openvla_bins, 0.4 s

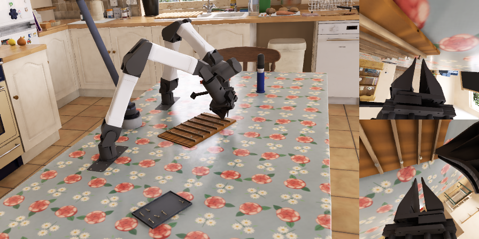R 175 -16 1485, 52 68 52, 39 -73 56, 12. L 199 -22 1575, 6 92 -38, 100 -6 0, 15. Camera 1389, -7 -92 -38

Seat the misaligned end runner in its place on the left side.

128 128 128 128 128 128 40 128 108 119 127 129 126 51
